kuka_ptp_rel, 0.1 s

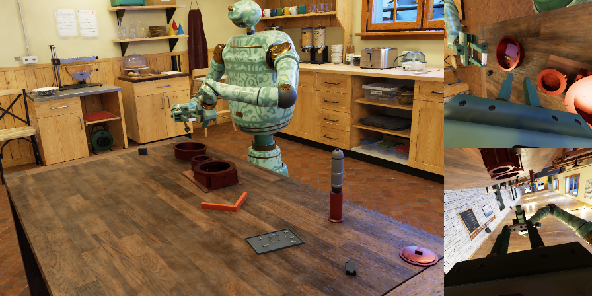R joints 17 35 -36 106 132 -48 -72, 405 -33 206, 18 98 0, -98 18 -1, 35. L joints 59 47 -58 106 124 -88 64, 431 122 218, -13 -62 -77, 14 76 -64, 23. Torso joints 351. Base. Camera 1291 1617 615, -51 -81 -29, -83 55 -6

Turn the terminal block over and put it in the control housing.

R: PTP_REL {A1 0.02, A2 0.01, A3 -0.01, A4 0.06, A5 -0.06, A6 0.05, A7 0.06}
R: GRIP(0.5)
L: PTP_REL {A1 -3.58, A2 -0.83, A3 2.64, A4 -1.73, A5 2.97, A6 1.98, A7 -5.03}
